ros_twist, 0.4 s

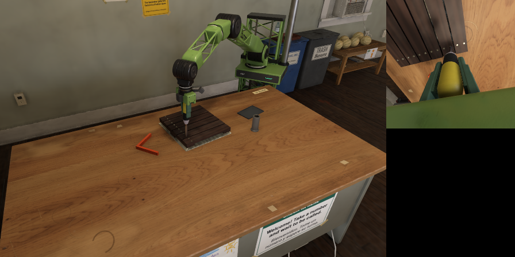R 1120 -74 173, 0 -1 -100, 51 86 -1, 33. Base. Camera 2144 479 876, -74 -37 -56, -44 90 -1

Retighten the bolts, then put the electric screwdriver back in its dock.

twist: {linear: {x: 0.002, y: 0.000, z: -0.011}, angular: {x: 0.00, y: 0.00, z: 0.00}}
gripper: {position: 0.000}
cmd_vel: {linear: {x: 0.000, y: 0.000}, angular: {z: 0.000}}
